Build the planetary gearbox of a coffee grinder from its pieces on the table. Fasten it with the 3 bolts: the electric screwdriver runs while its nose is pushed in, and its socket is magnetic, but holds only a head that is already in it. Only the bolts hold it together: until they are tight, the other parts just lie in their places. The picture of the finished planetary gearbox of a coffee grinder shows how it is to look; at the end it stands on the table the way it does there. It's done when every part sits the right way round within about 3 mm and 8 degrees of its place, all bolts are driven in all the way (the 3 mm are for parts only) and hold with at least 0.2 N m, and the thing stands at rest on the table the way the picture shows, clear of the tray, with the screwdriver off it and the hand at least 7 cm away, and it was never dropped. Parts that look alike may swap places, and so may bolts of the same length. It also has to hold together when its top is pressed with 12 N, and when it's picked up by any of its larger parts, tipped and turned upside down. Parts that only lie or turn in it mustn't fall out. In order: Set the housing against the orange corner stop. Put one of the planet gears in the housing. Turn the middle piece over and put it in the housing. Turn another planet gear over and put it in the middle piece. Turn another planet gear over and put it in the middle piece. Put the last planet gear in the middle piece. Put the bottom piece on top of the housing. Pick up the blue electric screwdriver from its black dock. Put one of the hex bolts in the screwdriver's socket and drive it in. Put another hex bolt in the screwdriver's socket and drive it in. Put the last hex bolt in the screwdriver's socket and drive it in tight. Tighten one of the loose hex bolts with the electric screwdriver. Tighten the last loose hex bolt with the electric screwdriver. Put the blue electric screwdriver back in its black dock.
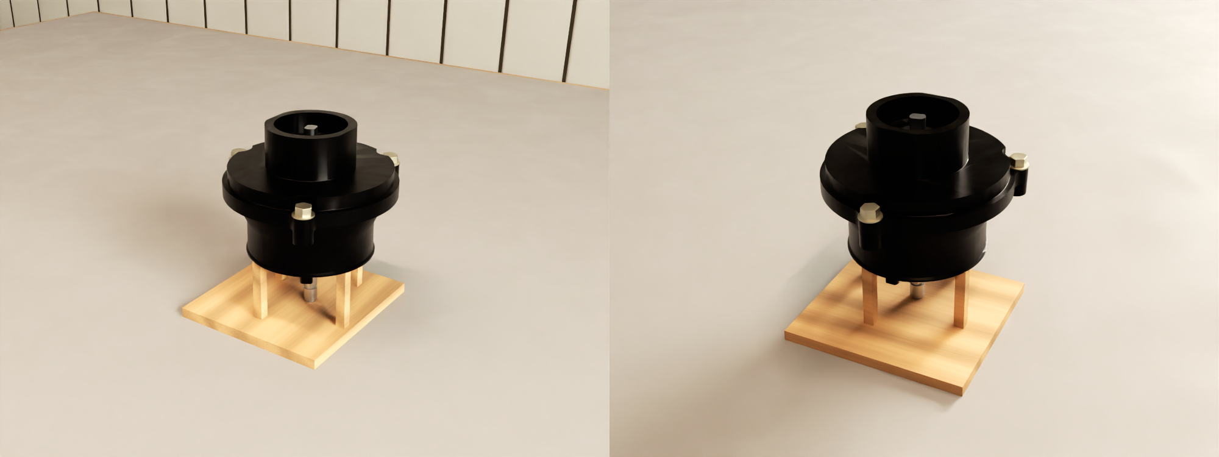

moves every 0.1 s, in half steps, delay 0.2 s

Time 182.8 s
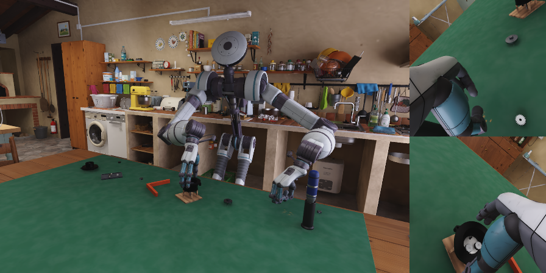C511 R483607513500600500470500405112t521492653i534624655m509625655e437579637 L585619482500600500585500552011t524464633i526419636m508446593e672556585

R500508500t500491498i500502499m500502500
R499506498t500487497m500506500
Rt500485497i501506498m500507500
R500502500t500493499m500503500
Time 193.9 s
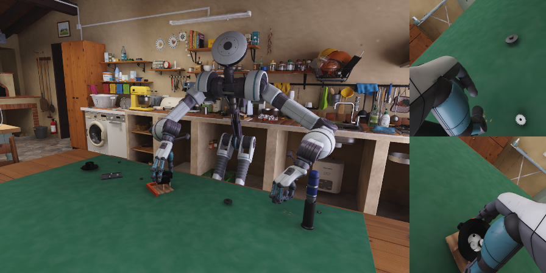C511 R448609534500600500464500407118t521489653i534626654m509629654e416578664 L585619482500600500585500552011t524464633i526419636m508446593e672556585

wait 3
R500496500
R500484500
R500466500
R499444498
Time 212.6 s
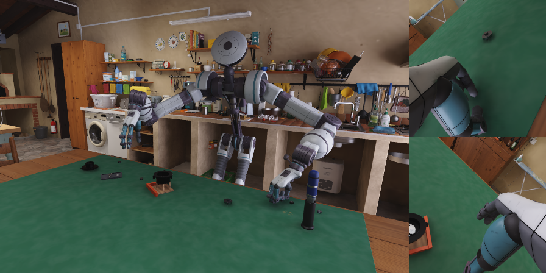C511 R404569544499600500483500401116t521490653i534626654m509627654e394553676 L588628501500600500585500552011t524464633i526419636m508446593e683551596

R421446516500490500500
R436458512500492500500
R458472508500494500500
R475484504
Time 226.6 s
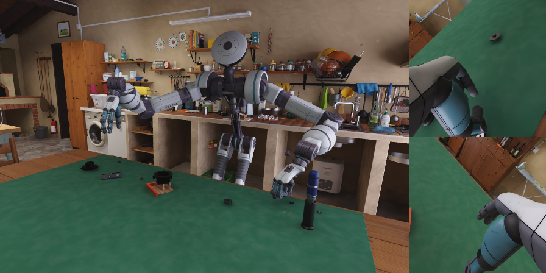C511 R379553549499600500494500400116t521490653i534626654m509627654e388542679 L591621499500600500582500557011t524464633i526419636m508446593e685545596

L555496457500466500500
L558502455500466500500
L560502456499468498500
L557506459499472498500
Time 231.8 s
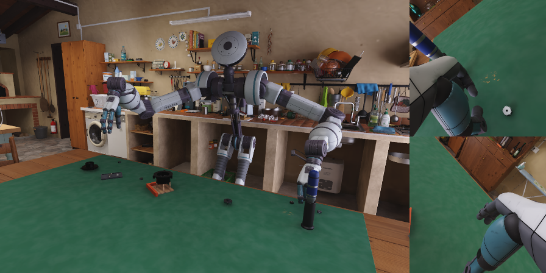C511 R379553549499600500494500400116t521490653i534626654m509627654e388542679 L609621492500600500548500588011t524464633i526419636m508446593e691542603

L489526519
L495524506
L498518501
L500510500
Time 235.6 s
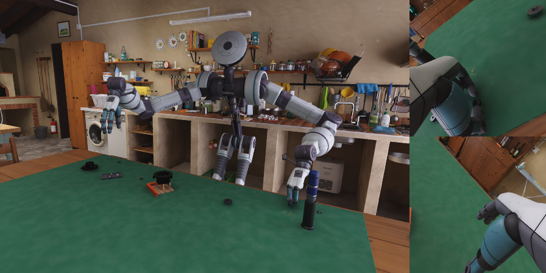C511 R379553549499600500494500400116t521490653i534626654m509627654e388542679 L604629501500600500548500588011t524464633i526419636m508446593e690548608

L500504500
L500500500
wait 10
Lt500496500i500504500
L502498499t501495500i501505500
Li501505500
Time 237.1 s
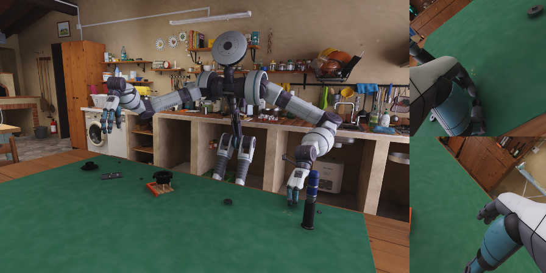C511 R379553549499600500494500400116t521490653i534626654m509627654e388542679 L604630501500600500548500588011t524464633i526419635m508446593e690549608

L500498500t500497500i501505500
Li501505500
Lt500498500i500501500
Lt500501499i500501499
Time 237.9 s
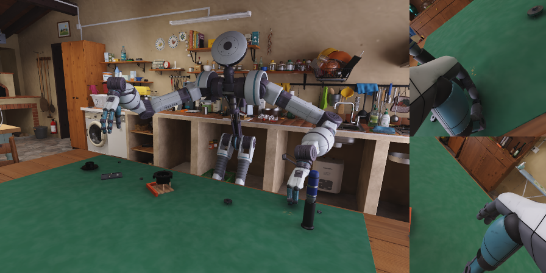C511 R379553549499600500494500400116t521490653i534626654m509627654e388542679 L604629501500600500548500588003t524460632i527427635m508446591e690548608

Lm500500496
Lt500496499i500505498m500500496
Lt500495499m500500496
Lt501494498i501506497m500500496
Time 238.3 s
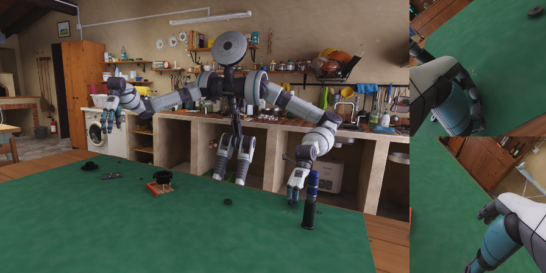C511 R379553549499600500494500400116t521490653i534626654m509627654e388542679 L604629501500600500548500588002t524460633i527427635m508446586e690548608

Lm500500496
Lm500499497
Lm500499497
hold
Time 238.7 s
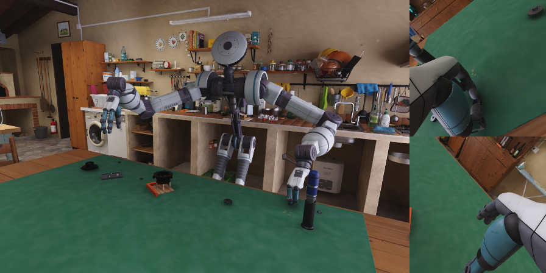C511 R379553549499600500494500400116t521490653i534626654m509627654e388542679 L604629501500600500548500588002t524459633i527427636m508446581e690548608

Lm500499498
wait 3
L498496501
L496484501
L484466499
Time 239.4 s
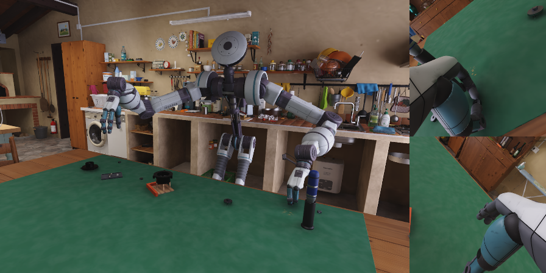C511 R379553549499600500494500400116t521490653i534626654m509627654e388542679 L604629501500600500548500588003t524459633i527427636m508444578e690548608

L469448499500504500500
L452446500500508500500
L436454502500510500500
L418466503500510500500
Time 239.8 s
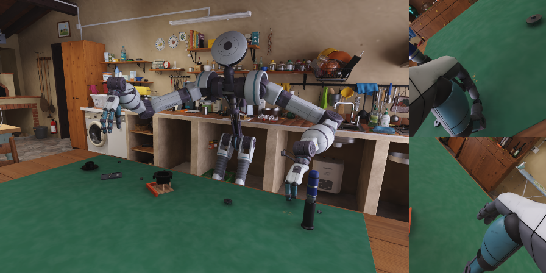C511 R380553549499600500494500400116t521490653i534626654m509627654e388542679 L601623501500600500549500587003t525459633i527427635m508444578e691546606

L404476504500512500500
L396484503501514502500
L393486502501514502500
L391486503500514500500
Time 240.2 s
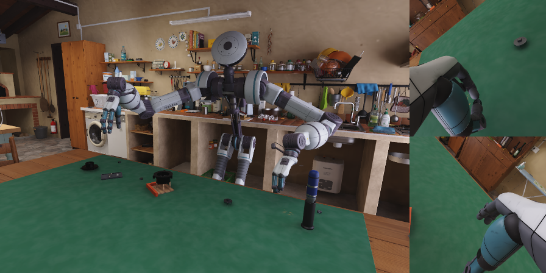C511 R379553549499600500494500400116t521490653i534626654m509627654e388542679 L584615502500600500556500583003t525459633i527427635m508444578e685550599

L392486505500516500500
L392484505498516501500
L391484503500514503500
L390486505501514502500
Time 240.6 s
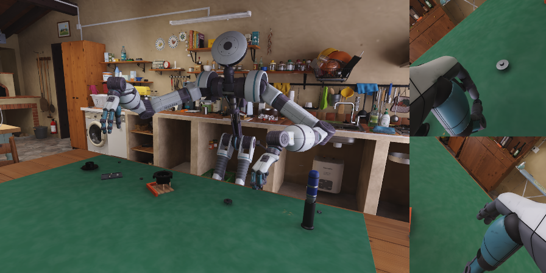C511 R379553549499600500494500400116t521490653i534626654m509627654e388542679 L561612503501600501565499576003t525459633i527427635m508444578e671562590

L392486505500514500500
L394486504500514500500
L397486504498514501500
L400486504498514501500
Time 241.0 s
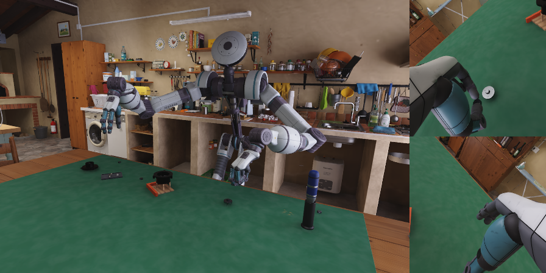C511 R379553549499600500494500400116t521490653i534626654m509627654e388542679 L538609504500600501572499569003t525459633i527427635m508444578e653571581

L397486504500514500500
L394486504500514500500
L391486503498514501500
L393488502498514501500
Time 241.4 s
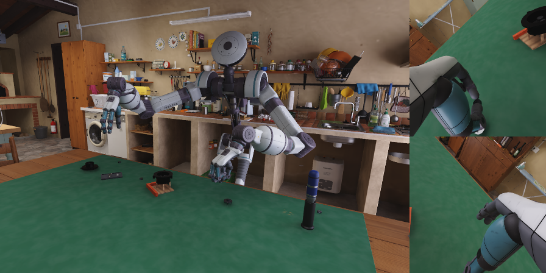C511 R380553549499600500494500400116t521490653i534626654m509627654e388542679 L516606505501600501579499561003t525459633i527427635m508444578e635576573

L391486503501514502500
L391484503501514502500
L391484503498514501500
L392484505498514501500
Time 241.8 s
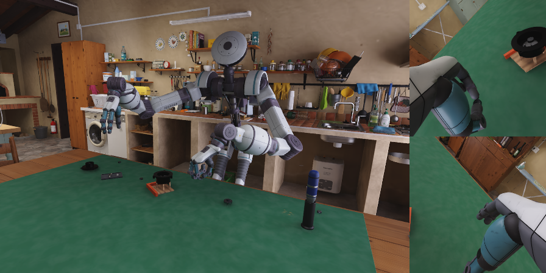C511 R379553549499600500494500400116t521490653i534626654m509627654e388542679 L493603506500600501585499552003t525459633i527427635m508444578e614578566

L391486506498514501500
L395490505498514501500
L400496504498514501500
L407500504498512501500
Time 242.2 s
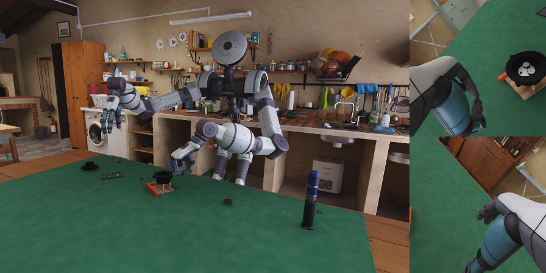C511 R379553549499600500494500400116t521490653i534626654m509627654e388542679 L470600507500600501590499543003t525459633i527427635m508444578e593576562

L412500505498512501500
L425500505498510501500
L446500502500506503500
L470502500500504503500
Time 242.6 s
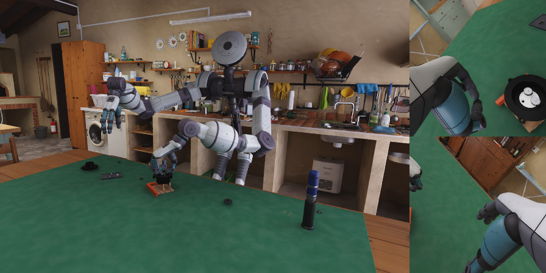C511 R379553549499600500494500400116t521490653i534626654m509627654e388542679 L449600508501600501594499534003t525459633i527427635m508444578e574572560

L489500499
hold
hold
hold
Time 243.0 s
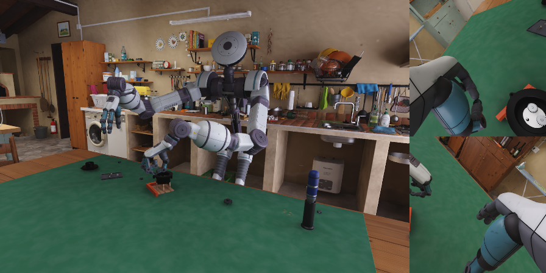C511 R379553549499600500494500400116t521490653i534626654m509627654e388542679 L441600509500600500595500530003t525459633i527427635m508444578e567570560

hold
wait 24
L500500503
L503502510
L507504522
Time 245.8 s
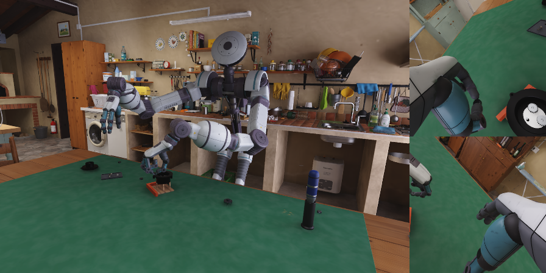C511 R379553549499600500494500400116t521490653i534626654m509627654e388542679 L441600509499600500595500531003t525459633i527427635m508444578e567571560

L511506540
L515508555t501494498
L517512568500498497500
L520514571
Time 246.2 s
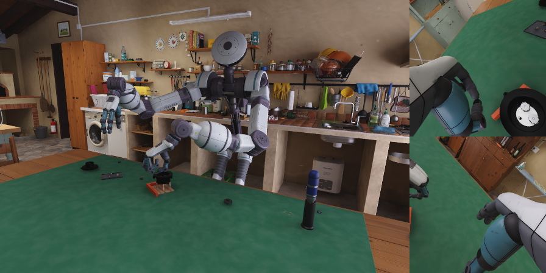C511 R379553549499600500494500400116t521490653i534626654m509627654e388542679 L442600513499600500595501531003t525459633i527427635m508444578e570573561

L515520559e529522515
L511524540
L505522519
L502522506
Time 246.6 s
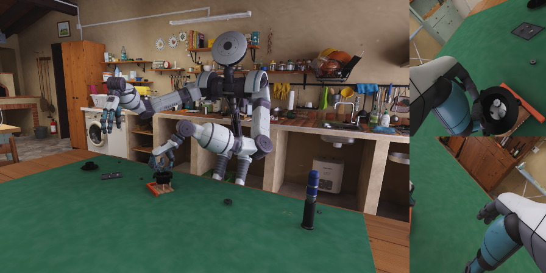C511 R379553549499600500494500400116t521490653i534626654m509627654e388542679 L446603526500600500595500532003t525459633i527427635m508444578e576579565

L500516500
L500510500
L500504500
hold
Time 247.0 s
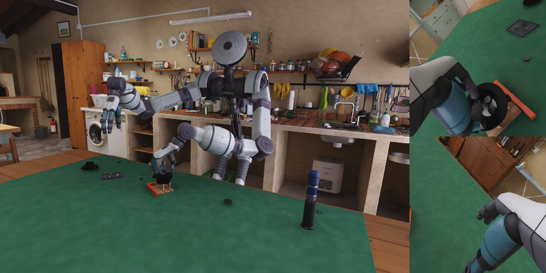C511 R379553549499600500494500400116t521490653i534626654m509627654e388542679 L447608530501600500595499531003t525459633i527427635m508444578e578581567

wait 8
L502502499
hold
hold
L500502500
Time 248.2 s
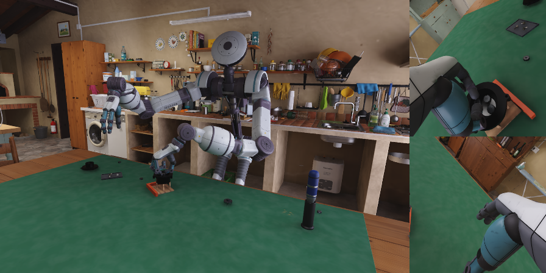C511 R379553549499600500494500400116t521490653i534626654m509627654e388542679 L447609530500600500595499531003t525459633i527427635m508444578e578581567

L500504500
L500504500
L500502500
L500502500
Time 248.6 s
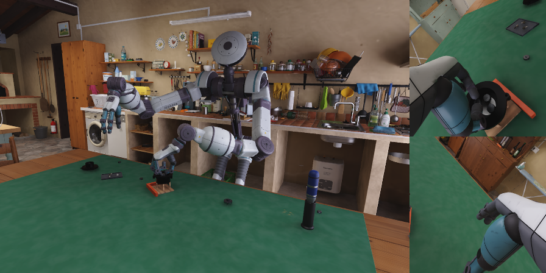C511 R379553549499600500494500400116t521490653i534626654m509627654e388542679 L447609530500600500595499531003t525459633i527427635m508444578e578581567

L500504500
hold
L500502500
L500502500
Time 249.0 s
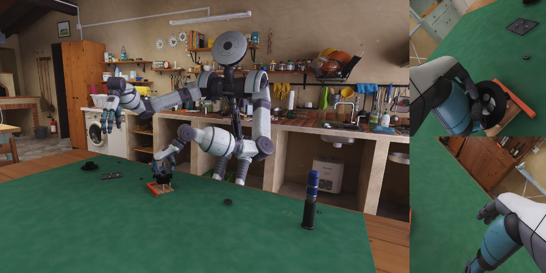C511 R379553549499600500494500400116t521490653i534626654m509627654e388542679 L447610530500600500595499531003t525459633i527427635m508444578e578582567

hold
L501504502i500505498
L500500500t501494497
hold
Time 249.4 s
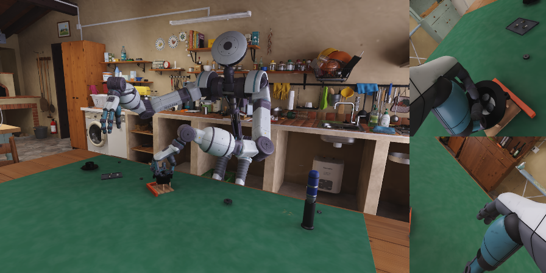C511 R379553549499600500494500400116t521490653i534626654m509627654e388542679 L447610530500600500595500531003t525459634i527427635m508444578e578582568

hold
hold
hold
hold
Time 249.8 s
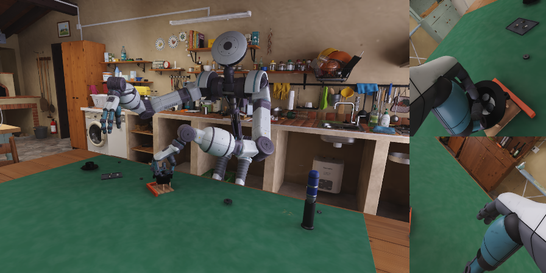C511 R379553549499600500494500400116t521490653i534626654m509627654e388542679 L447610530500600500595500531003t525459633i527427636m508444578e578582568

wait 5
Lt501496499i501503499
Lt500499500i500501500
Lt500501500i500499500
hold
Lt500502500i500498500
Lt500502500i500498500
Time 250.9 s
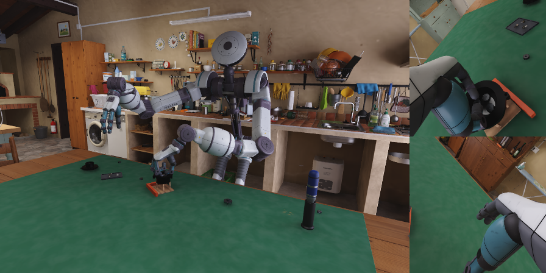C511 R379553549499600500494500400116t521490653i534626654m509627654e388542679 L447610530500600500595500531003t525460634i527427636m508444578e578582568

Lt500504500i499495500
Lt500502500i499495500
Li499495500
hold
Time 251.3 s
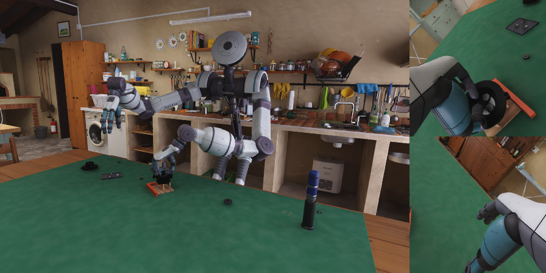C511 R379553549499600500494500400116t521490653i534626654m509627654e388542679 L447610530500600500595500531007t525462634i527425635m508444578e578582568

Li499497501
hold
L500498500
L500492500
L500480500i500500501
L500466500i500501500m500501505
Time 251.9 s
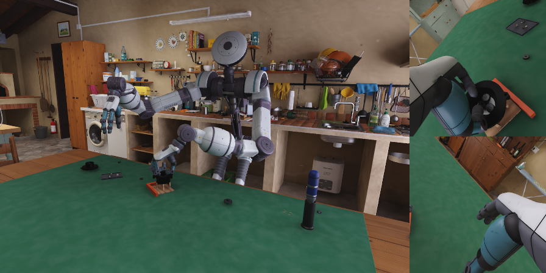C511 R380553549499600500494500400116t521490653i534626654m509627654e388542679 L447610530500600500595500531010t525463634i526421635m508444578e578582568

L500456500m500502509
L501452502i500501499m500501510
L501458502t499499499m500500508
L500476500t499499500m500500506
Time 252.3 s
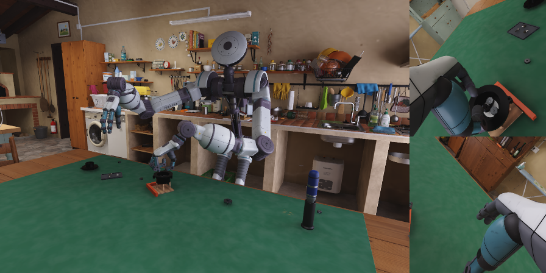C511 R379553549499600500494500400116t521490653i534626654m509627654e388542679 L447603530500600500595500532010t525463634i526420636m508446583e577580566

Lm500500504
hold
hold
hold
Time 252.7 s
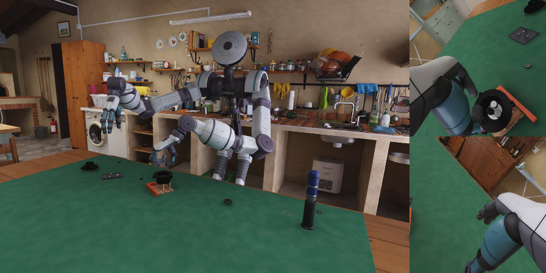C511 R379553549499600500494500400116t521490653i534626654m509627654e388542679 L448598530500600500595499531008t524462633i526421635m508446592e577578564

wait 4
Lt500500499i500501501
Lt501496495i500505507
Lt502488487i499512515
Lt504485475i500517516
Lt504488475i500514510
Lt503494483i501510503
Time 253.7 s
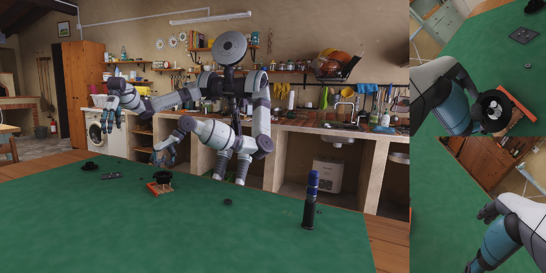C511 R379553549499600500494500400116t521490653i534626654m509627654e388542679 L448598530500600500595499531002t525458629i526425644m508446592e577578564

Lt502498490i501505499
Lt501499494
Li500502500
hold
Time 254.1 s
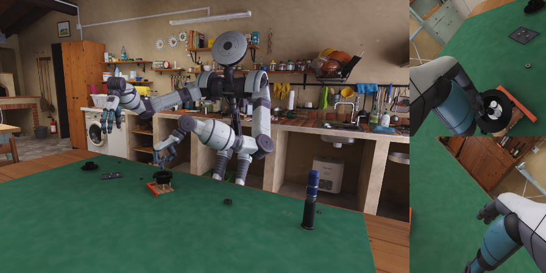C511 R379553549499600500494500400116t521490653i534626654m509627654e388542679 L448598530500600500595499531000t529446604i526439654m508446593e577578564

hold
Li500501500
hold
hold
hold
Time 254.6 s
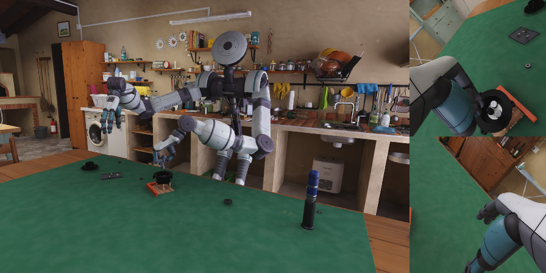C511 R379553549499600500494500400116t521490653i534626654m509627654e388542679 L448598530500600500595499531000t530445600i526440654m508446593e577578564

Li500501500
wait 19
L499506508
L496514518
L498524520
L498530514
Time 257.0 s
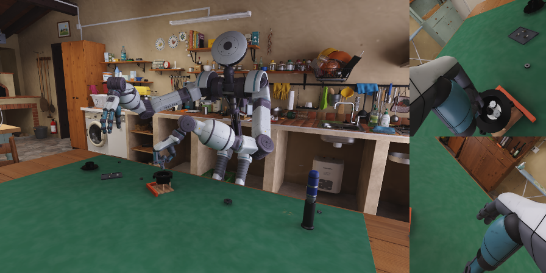C511 R379553549499600500494500400116t521490653i534626654m509627654e388542679 L447598530500600500595499531000t530446600i526440654m508446593e577578565

L499532508
L500528503
L502518496
L502510493
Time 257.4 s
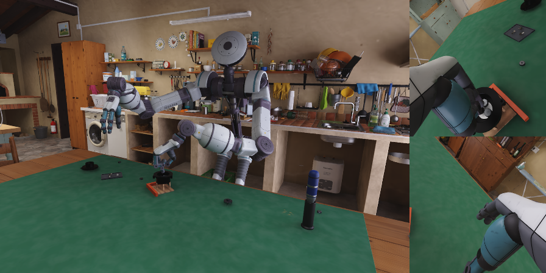C511 R379553549499600500494500400116t521490653i534626654m509627654e388542679 L447605534501600500595499531000t530446600i526440654m508446593e577581567

L504504492
L504502492
L504500492
L504500492
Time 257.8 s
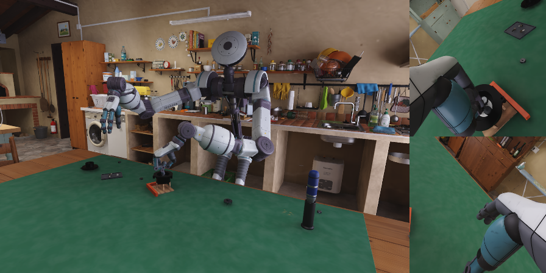C511 R379553549499600500494500400116t521490653i534626654m509627654e388542679 L448607532501600500595499531000t530446600i526440654m508446593e578582568

L504500492
L504500492
L502502493
L502502493
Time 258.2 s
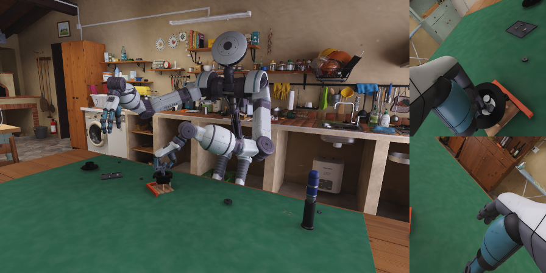C511 R379553549499600500494500400116t521490653i534626654m509627654e388542679 L448606531500600500595500531000t530446600i526440654m508446593e579581567

L502502493
L502502493
hold
hold
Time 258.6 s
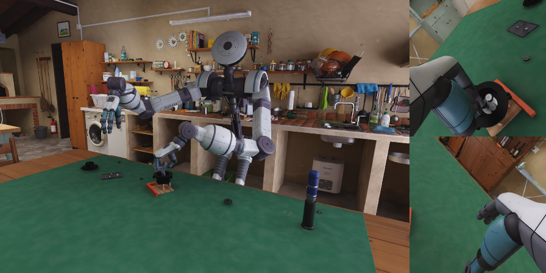C511 R379553549499600500494500400116t521490653i534626654m509627654e388542679 L449606529500600500595500531000t530446600i526440654m508446593e579581567

hold
hold
hold
hold
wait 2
